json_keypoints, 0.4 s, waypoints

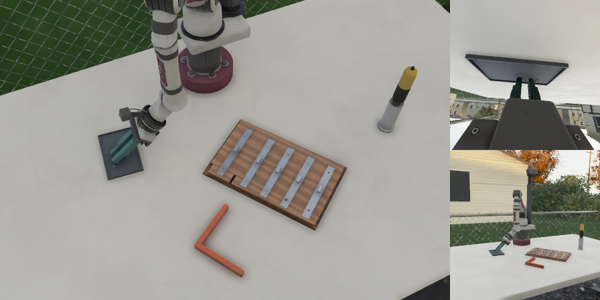R 189 -338 18, -8 -70 -71, 99 -11 0, 13. Camera 942 -367 1071, -51 23 -83, 42 91 0
{"arm": {"points": [199.1, -253.7, 102.9, 173.0, -336.2, 18.2, 205.6, -339.9, 18.1]}}

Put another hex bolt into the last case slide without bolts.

{"arm": {"points": [199.2, -253.8, 101.9, 175.6, -336.5, 17.2, 203.1, -339.6, 17.0]}}
